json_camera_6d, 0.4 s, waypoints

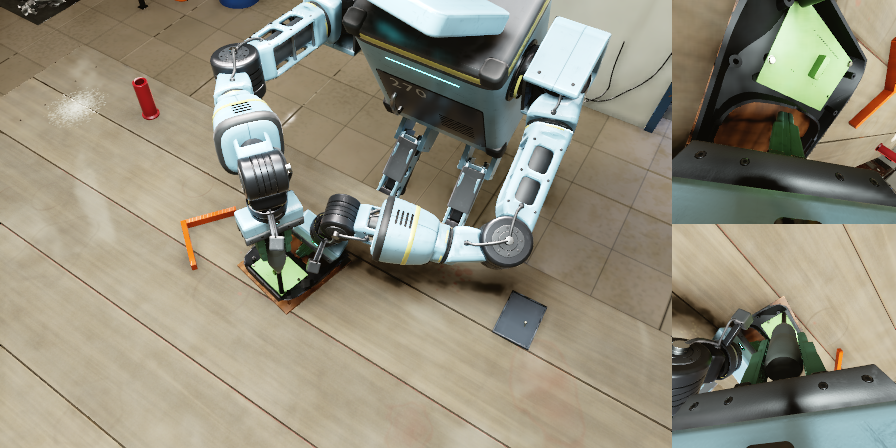R -116 47 1058, 0 60 80, -89 37 -27, 37. L -75 61 1254, -41 35 84, -78 -61 -12, 0. Base. Camera 1062, -1 -60 -80
{"right": {"position": [-0.116, 0.047, 1.058], "rotation": [0.458, 0.707, -0.539, -0.889, 0.367, -0.274], "gripper": 0.037}, "left": {"position": [-0.075, 0.061, 1.254], "rotation": [-0.474, 0.706, -0.526, -0.780, -0.614, -0.121], "gripper": 0.000}, "base": [0.000, 0.000, 0.000]}

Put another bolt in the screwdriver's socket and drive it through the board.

{"right": {"position": [-0.115, 0.051, 1.063], "rotation": [0.458, 0.707, -0.539, -0.889, 0.368, -0.272], "gripper": 0.000}, "left": {"position": [-0.076, 0.062, 1.258], "rotation": [-0.474, 0.706, -0.527, -0.780, -0.614, -0.121], "gripper": 0.001}, "base": [0.000, 0.000, 0.000]}
